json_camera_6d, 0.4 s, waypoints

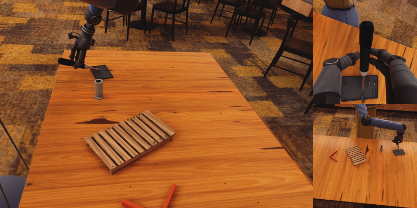R -421 -215 1308, -47 75 47, -39 -65 65, 23, tips 0 -23 176, 15 22 178, -15 22 178. Base. Camera 708, 10 -81 -58
{"arm": {"position": [-0.421, -0.215, 1.308], "rotation": [-0.791, -0.124, -0.599, -0.389, -0.654, 0.649], "gripper": 0.023, "thumb": [0.000, -0.023, 0.176], "index": [0.015, 0.022, 0.178], "middle": [-0.015, 0.022, 0.178]}, "base": [0.000, 0.000, 0.000]}

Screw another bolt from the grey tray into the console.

{"arm": {"position": [-0.406, -0.220, 1.314], "rotation": [-0.791, -0.123, -0.599, -0.389, -0.654, 0.649], "gripper": 0.008, "thumb": [0.000, 0.000, 0.166], "index": [0.015, 0.004, 0.171], "middle": [-0.015, 0.005, 0.172]}, "base": [0.000, 0.000, 0.000]}
